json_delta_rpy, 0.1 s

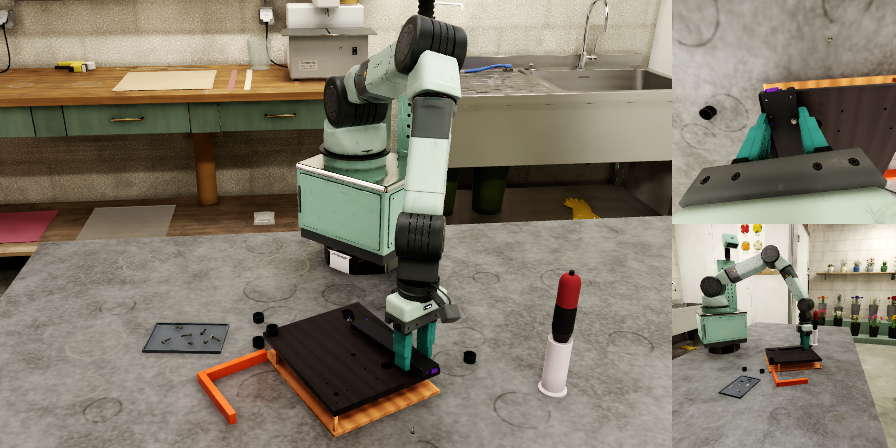R 348 366 65, -1 0 -100, 97 -23 -1, 40. Camera 1141 840 712, -71 -58 -40, -63 78 0

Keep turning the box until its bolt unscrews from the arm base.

{"arm": {"position": {"x": 0.0, "y": -1.4, "z": 0.1}, "rotation": {"roll": 0.2, "pitch": 0.1, "yaw": 5.3}, "grip": 0.33}}
